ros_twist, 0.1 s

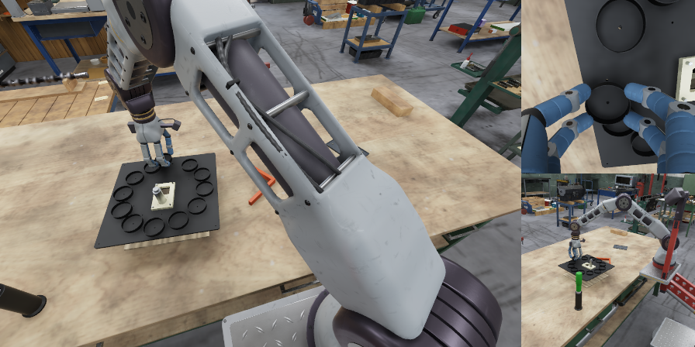R 875 332 118, 0 1 -100, -98 21 0, 35, tips 19 -26 146, 18 26 146, -18 25 146, -18 -25 146. Base. Head -16 48. Camera 290 168 614, 64 -18 -74, -27 -96 0

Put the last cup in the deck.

twist: {linear: {x: -0.006, y: -0.022, z: -0.005}, angular: {x: 0.00, y: 0.00, z: 0.00}}
gripper: {position: 0.021}
thumb: {thumb_x: 0.000, thumb_y: 0.000, thumb_z: 0.000}
index: {index_x: 0.000, index_y: 0.000, index_z: 0.000}
middle: {middle_x: 0.000, middle_y: 0.000, middle_z: 0.000}
ring: {ring_x: 0.000, ring_y: 0.000, ring_z: 0.000}
cmd_vel: {linear: {x: 0.000, y: 0.000}, angular: {z: 0.00}}
head: {pan: 0.00, tilt: 0.00}
